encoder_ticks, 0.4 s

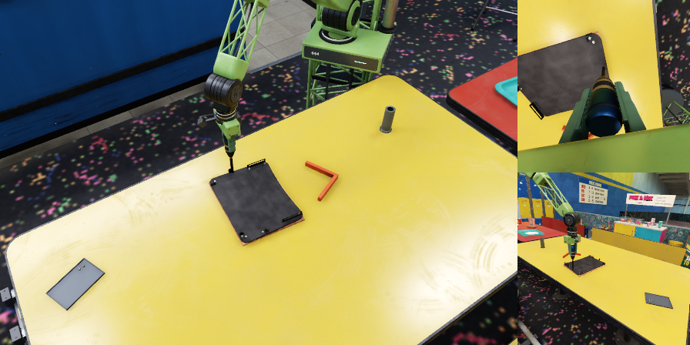R joints 10 45 94 0 41 32, 902 -143 910, 0 0 -100, -66 -75 0, 36. Torso joints 630. Base. Camera 1867 404 1971, -62 -28 -73, -39 92 -3
2157,2555,3123,2046,2513,2409,36,630,0,0,2048

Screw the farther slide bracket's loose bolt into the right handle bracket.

2157,2556,3126,2046,2506,2408,26,630,0,0,2048
